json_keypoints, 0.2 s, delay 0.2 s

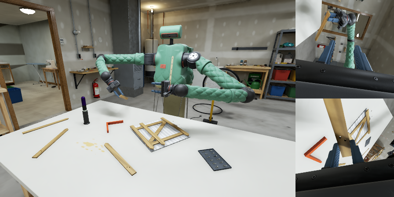R 634 -219 195, -1 70 -71, -56 58 59, 26. L 622 84 297, 0 -100 0, 0 0 100, 46. Base. Camera 1531 549 539, -83 -47 -31, -49 87 0
{"right": {"points": [635.4, -303.7, 279.7, 647.1, -232.4, 181.1, 621.4, -205.8, 208.0]}, "left": {"points": [622.5, 204.3, 297.2, 622.2, 84.3, 329.9, 622.2, 84.4, 264.2]}, "base": [0.0, 0.0, 0.000]}

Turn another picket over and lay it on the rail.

{"right": {"points": [653.0, -244.4, 297.0, 655.8, -138.7, 239.3, 649.5, -131.0, 256.6]}, "left": {"points": [623.3, 185.5, 297.1, 623.0, 65.5, 329.9, 622.9, 65.5, 264.2]}}
